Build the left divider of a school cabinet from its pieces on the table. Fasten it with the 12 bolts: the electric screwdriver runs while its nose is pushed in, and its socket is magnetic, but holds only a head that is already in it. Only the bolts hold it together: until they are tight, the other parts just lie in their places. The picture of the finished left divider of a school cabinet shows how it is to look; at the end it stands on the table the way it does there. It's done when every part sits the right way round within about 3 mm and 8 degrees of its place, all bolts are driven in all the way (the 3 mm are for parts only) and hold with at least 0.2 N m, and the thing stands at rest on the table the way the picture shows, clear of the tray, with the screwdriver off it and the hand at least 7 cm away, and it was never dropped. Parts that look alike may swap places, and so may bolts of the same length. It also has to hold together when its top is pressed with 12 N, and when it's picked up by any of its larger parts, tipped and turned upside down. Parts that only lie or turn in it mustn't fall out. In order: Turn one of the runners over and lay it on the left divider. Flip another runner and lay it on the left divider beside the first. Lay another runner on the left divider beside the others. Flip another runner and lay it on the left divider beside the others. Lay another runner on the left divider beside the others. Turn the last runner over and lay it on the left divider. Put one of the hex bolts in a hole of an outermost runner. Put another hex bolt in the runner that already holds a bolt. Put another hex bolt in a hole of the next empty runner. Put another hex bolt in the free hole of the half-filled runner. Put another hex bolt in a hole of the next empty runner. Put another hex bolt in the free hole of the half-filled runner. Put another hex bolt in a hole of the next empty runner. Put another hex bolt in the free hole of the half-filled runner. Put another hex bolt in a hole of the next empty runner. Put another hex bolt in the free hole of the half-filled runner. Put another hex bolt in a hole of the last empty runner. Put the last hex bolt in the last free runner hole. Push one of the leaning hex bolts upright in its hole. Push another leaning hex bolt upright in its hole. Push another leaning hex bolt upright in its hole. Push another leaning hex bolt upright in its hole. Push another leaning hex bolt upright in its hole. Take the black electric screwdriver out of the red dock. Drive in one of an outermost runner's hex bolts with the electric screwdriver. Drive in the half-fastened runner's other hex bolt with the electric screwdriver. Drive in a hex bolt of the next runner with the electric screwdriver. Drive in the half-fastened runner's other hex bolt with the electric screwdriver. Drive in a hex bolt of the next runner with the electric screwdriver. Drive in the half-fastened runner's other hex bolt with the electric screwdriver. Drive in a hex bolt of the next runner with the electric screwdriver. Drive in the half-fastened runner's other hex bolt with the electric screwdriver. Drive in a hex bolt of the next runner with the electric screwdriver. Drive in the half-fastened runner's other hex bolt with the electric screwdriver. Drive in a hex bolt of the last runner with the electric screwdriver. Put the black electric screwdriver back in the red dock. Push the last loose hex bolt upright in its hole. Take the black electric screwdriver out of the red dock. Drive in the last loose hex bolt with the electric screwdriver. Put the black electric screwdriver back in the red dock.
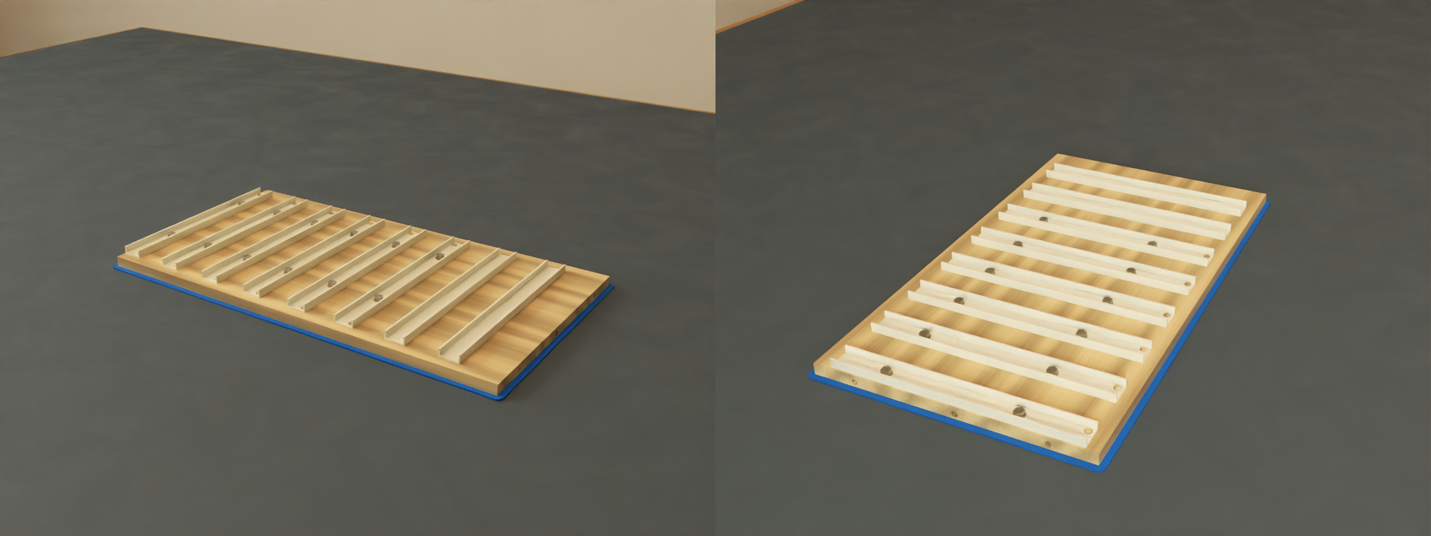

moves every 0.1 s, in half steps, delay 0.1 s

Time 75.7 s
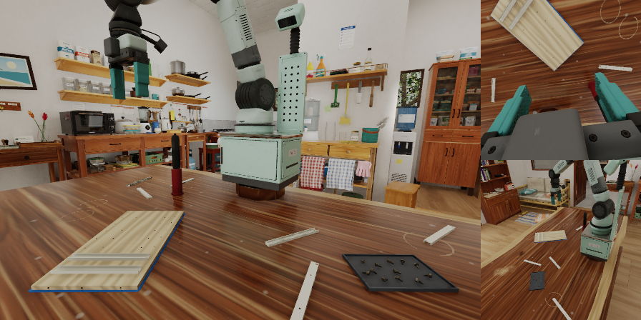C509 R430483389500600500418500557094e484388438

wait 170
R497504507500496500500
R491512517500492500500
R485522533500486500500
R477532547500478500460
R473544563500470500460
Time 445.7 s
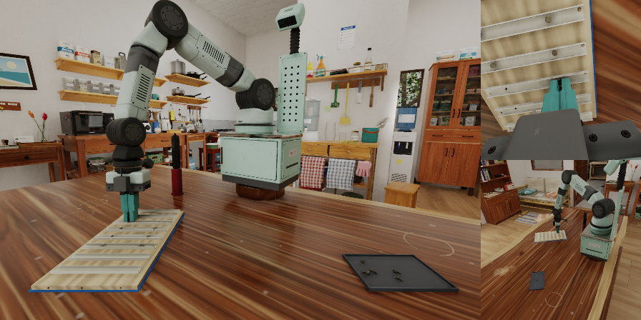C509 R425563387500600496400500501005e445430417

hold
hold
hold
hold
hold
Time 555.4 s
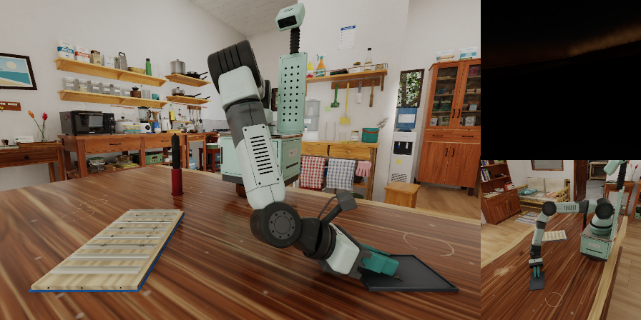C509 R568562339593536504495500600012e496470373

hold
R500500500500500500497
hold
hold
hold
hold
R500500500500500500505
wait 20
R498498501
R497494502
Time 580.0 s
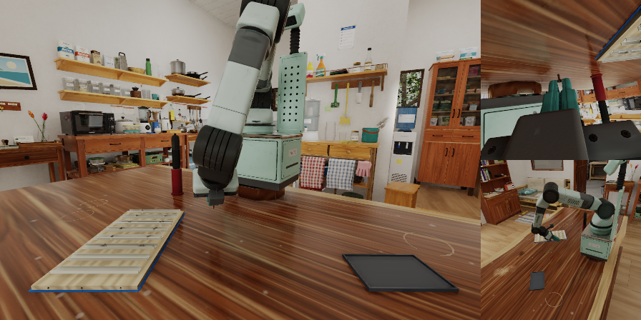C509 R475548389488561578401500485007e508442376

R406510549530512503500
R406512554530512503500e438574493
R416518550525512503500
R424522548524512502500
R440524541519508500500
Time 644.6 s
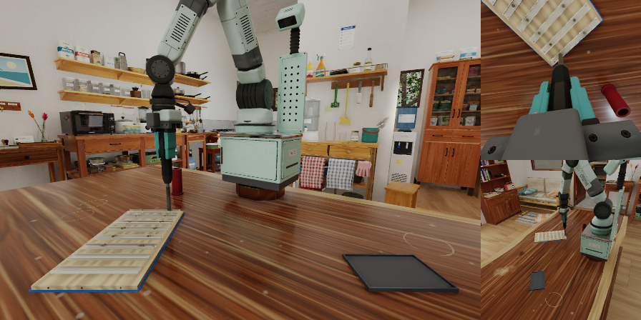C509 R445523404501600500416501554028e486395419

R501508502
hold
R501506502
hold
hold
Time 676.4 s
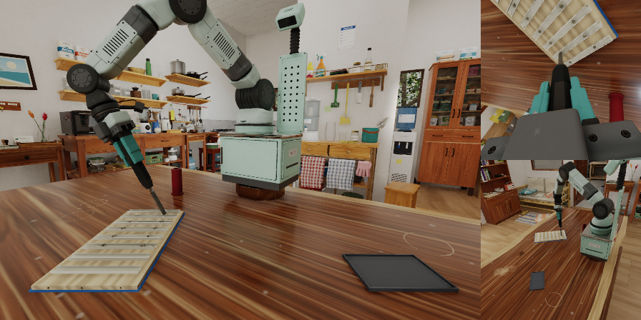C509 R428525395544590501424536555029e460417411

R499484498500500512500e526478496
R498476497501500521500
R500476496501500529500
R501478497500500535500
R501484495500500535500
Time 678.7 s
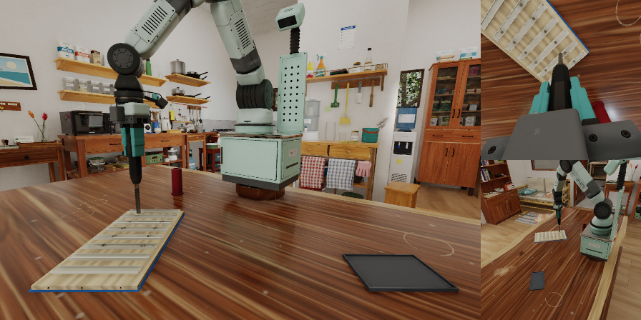C509 R428520393501600500416501555029e481402412

R489502509
R492504507
R496506505
R499504503
hold
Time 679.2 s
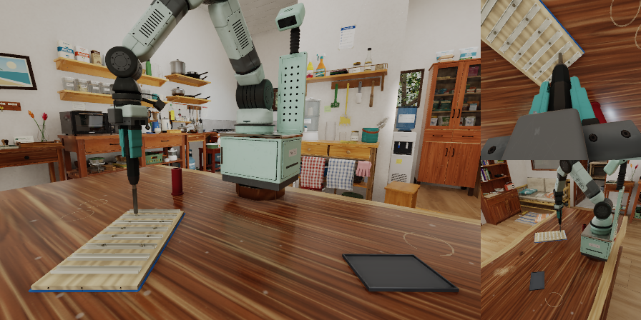C509 R425521395500600500416500555029e479403412

hold
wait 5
R502498499
R502498496
hold
hold
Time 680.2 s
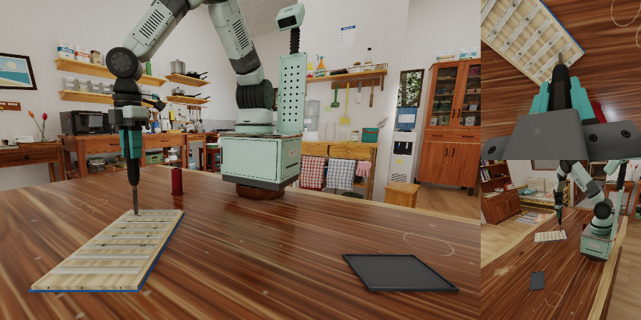C509 R426521394500600500416500555029e479403412

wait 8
R499500498
R499502498
R500502500
R500502500
hold
R502502499
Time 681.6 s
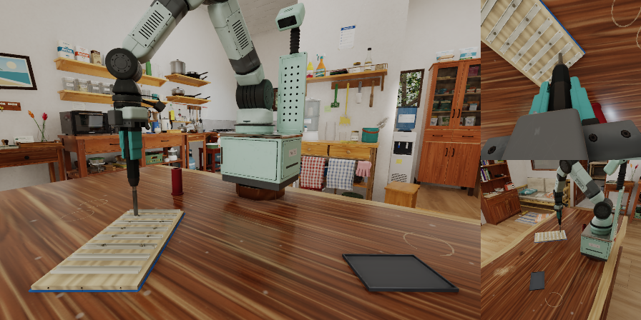C509 R425522394500600501416500555029e479404411

R500502500
hold
R499502498
R499502498
hold
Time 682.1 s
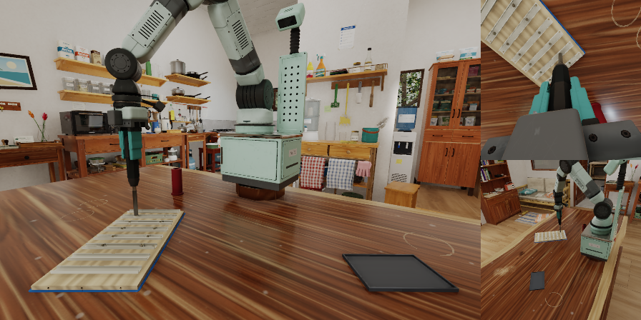C509 R425522394500600501416500555029e479404411

R499504498
R499506498
R499508498
R499510498
R500510500
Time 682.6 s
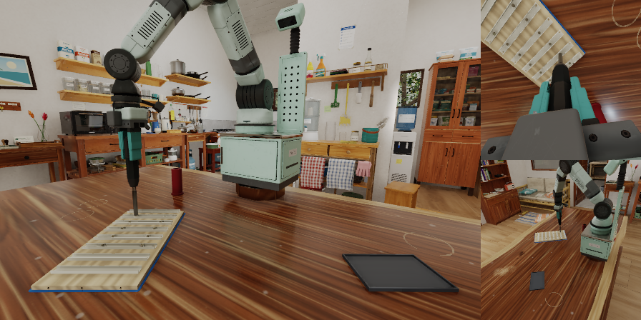C509 R425523394500600501416500555029e478405411

R500510500
R500512500
R500508500
hold
hold
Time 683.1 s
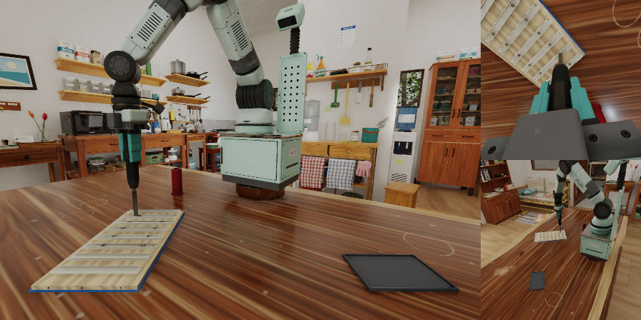C509 R425523394501600501416500555029e478405410

hold
hold
hold
hold
R502508499
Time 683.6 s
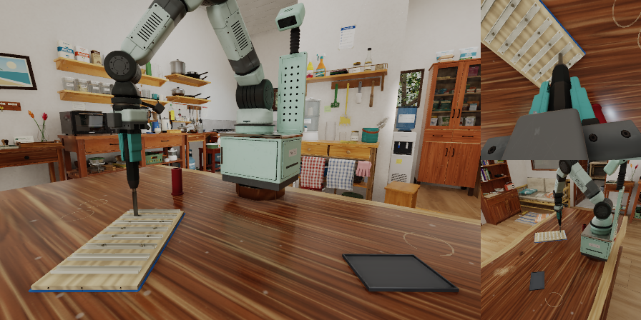C509 R425523394501600501416500554029e478405411

hold
R502508499
hold
R502510499
hold
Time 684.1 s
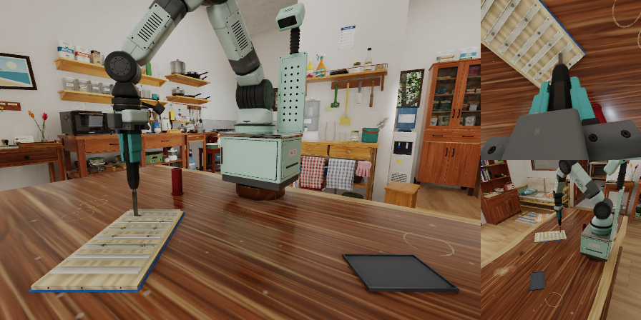C509 R425524394500600501416500554029e478405410

hold
hold
hold
hold
hold
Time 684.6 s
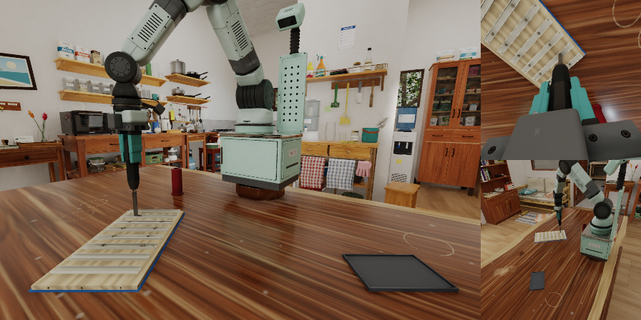C509 R425524394500600501416500555029e478405410

hold
hold
hold
hold
hold
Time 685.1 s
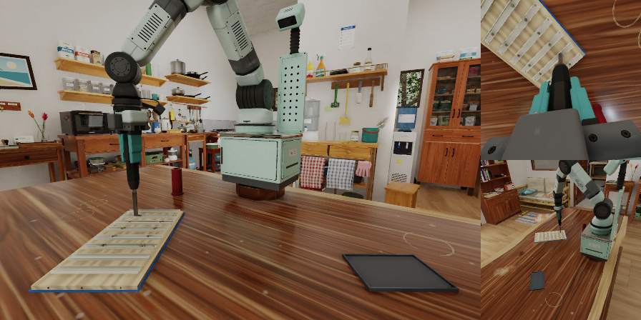C509 R425524394500600501416500555029e478405410

hold
hold
hold
hold
hold
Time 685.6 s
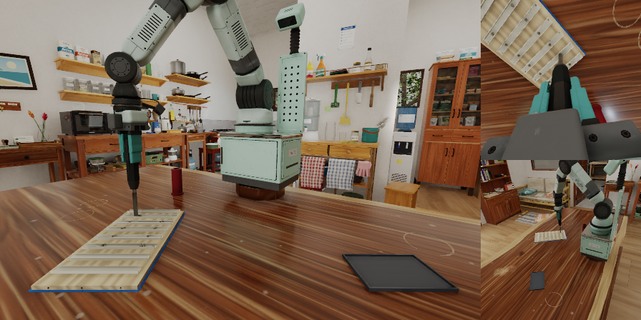C509 R425524394500600501416500554029e478405410

hold
hold
hold
hold
hold
R502506499
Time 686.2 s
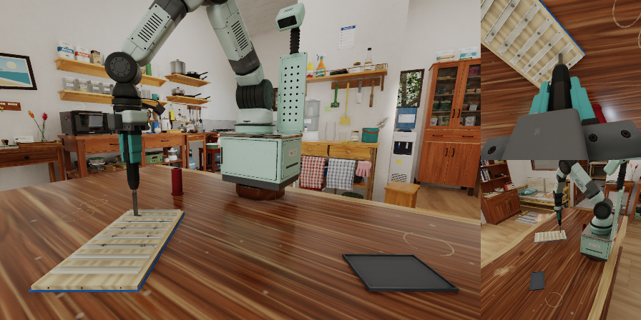C509 R425524394500600501416500554029e478405410

R503502498
R508498498500500504500
R527502495501500518500
R547506493502500531500
R553512491506500536500
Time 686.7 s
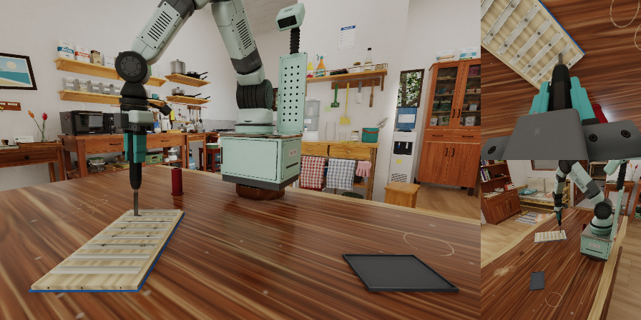C509 R429524393490599502417490555029e482403409

R553516491506500536500
R552520494506500536500
R547520497505500532500
R528512500504500519500
R508500502502500503500
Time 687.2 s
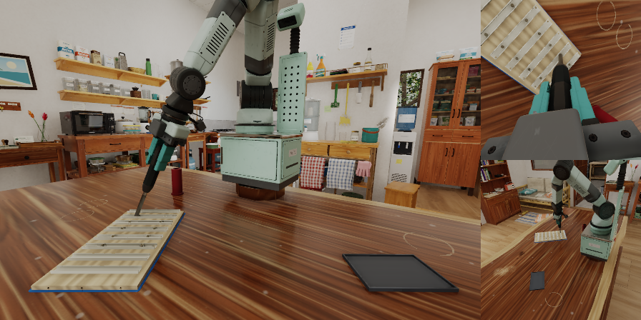C509 R443527391456590507425460553029e514408397

R499492503
R501490502
hold
R500496500
hold
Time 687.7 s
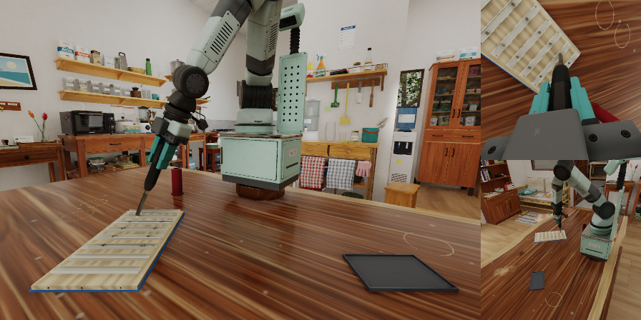C509 R443526392458590507425461553029e515407398

hold
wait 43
R502492499500500496500
R504482495499500487500
R504478491496500477500
R499478487493500469500e443470537
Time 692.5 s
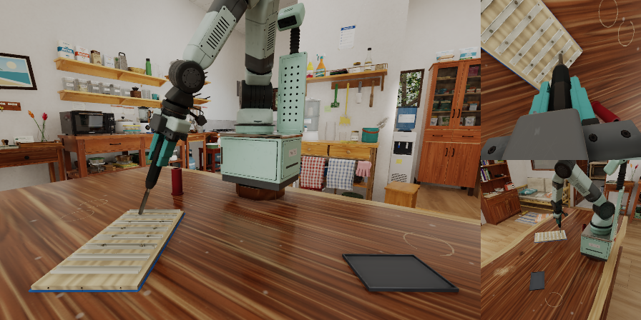C509 R443524391464593506422467553029e513404400

R496482486494500466500
R497486483494500464500
R498490485494500466500
R497494488495500473500
R498498492497500483500
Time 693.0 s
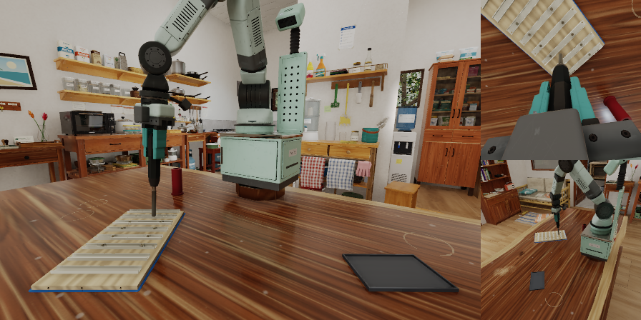C509 R443520387497600501416497555029e494400408

R500500496
R502500499499500498500
hold
hold
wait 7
R505500497
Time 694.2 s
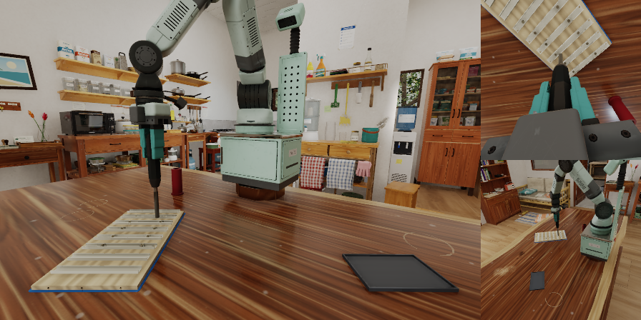C509 R443520387500600500416500555029e492400408

R509502492
R513504490
R513504490
R508502493
R502502496
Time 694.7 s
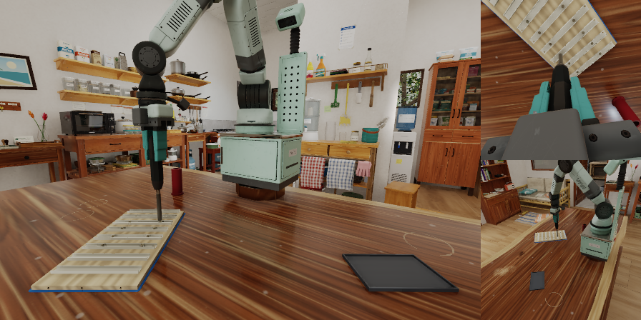C509 R445521384500600500416500555029e494401407

R500500500
hold
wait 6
R500500500
hold
R500500500
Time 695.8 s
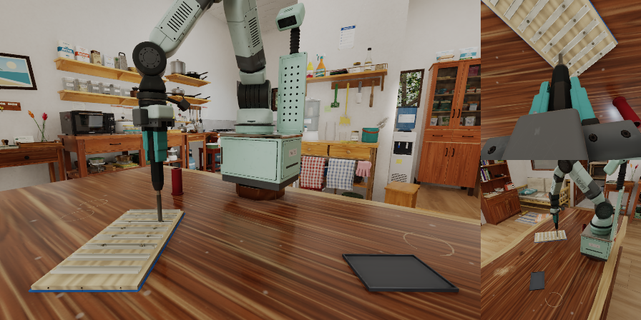C509 R446522384500600500416500555029e493401407

R500500500
hold
R500500500
hold
hold
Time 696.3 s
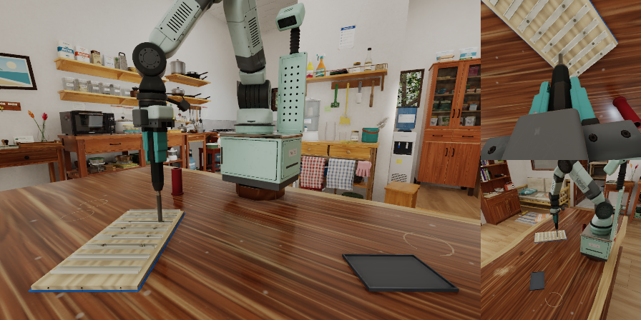C509 R446522384500600500416500555029e493401407

R498500501
R497502499
hold
R500506500
R501510502
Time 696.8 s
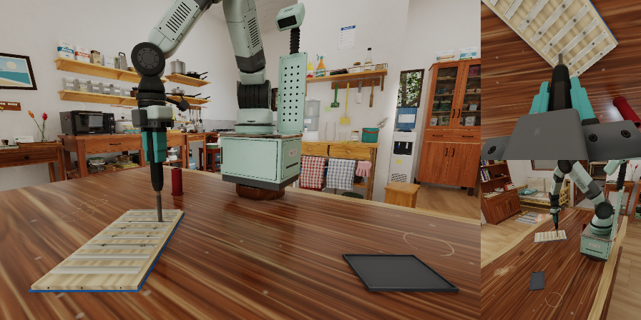C509 R445522384501600500416501555029e493401407

R501510502
R500510500
R500510500
hold
hold
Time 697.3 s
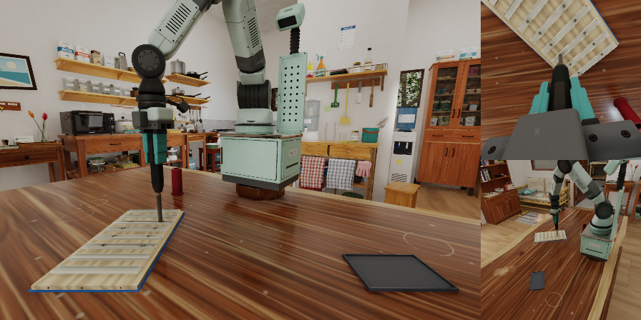C509 R445523384501600500416501555029e492402407

R500510500
hold
hold
hold
hold
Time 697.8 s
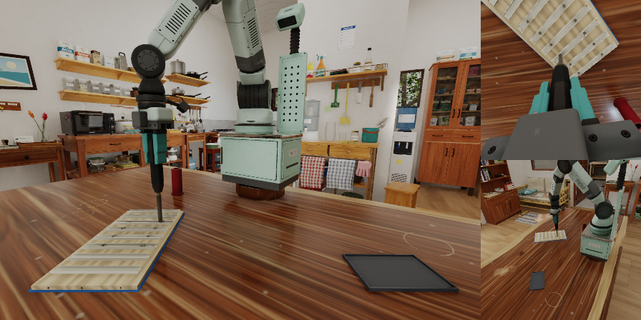C509 R445523384501600500416501555029e492402407

hold
hold
R500512500
hold
hold
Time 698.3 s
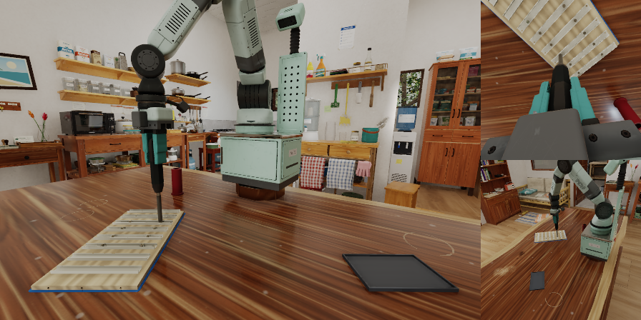C509 R445523384501600500416501555029e492402406

hold
hold
hold
hold
hold
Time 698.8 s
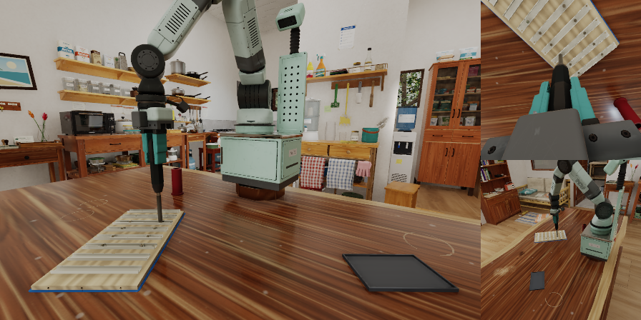C509 R445523384501600500416501555029e492402406

hold
hold
hold
hold
hold
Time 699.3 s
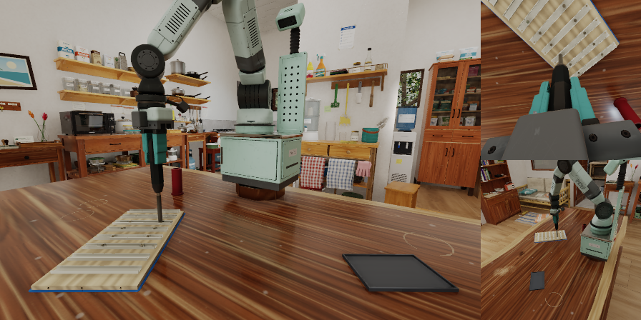C509 R445523384501600500416501555029e492402406

hold
hold
hold
hold
hold
hold
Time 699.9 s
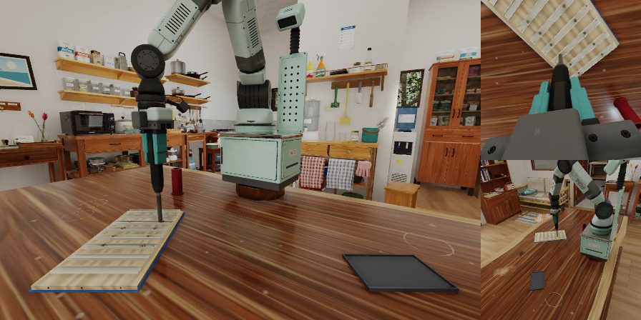C509 R445523384501600500416501555029e492402406

hold
hold
hold
hold
hold
R500508500
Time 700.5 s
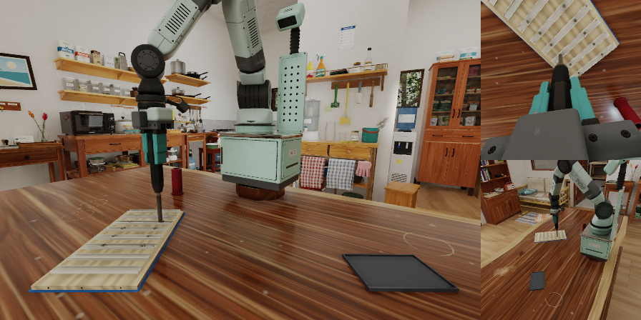C509 R445523384501600500416501555029e492402406

R500500500
R500492500
R500486500
R500488500
hold
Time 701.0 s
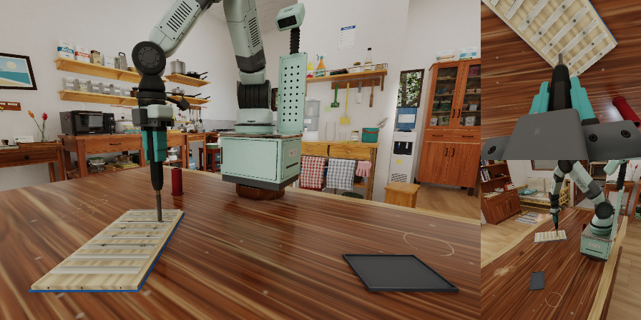C509 R445521384500600500416500555029e493401407

hold
hold
hold
hold
R503496498
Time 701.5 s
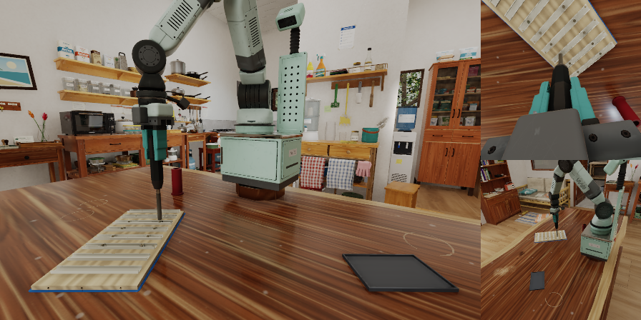C509 R445521384500600500416500555029e494401408

R510492494
R515492493498500501500
R515496493
R513498495
hold
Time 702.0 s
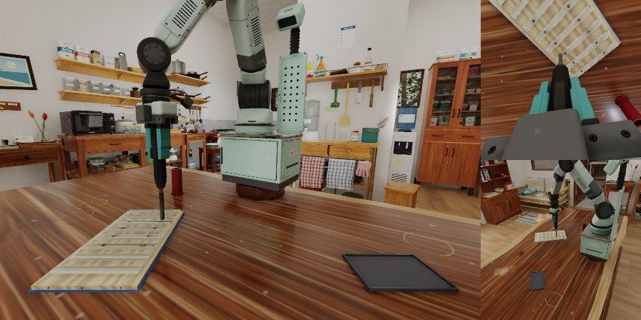C509 R449520383500600499416500555029e496400408

hold
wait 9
R497498502
R490500506
R485502507
R485504507
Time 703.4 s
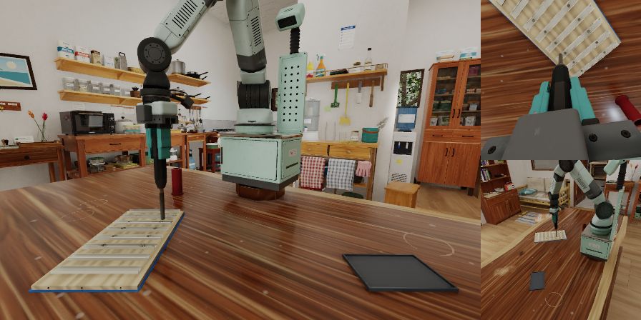C509 R448520383500600499416500555029e495400408

R490504506
R493502504
R496502500
hold
R500498500
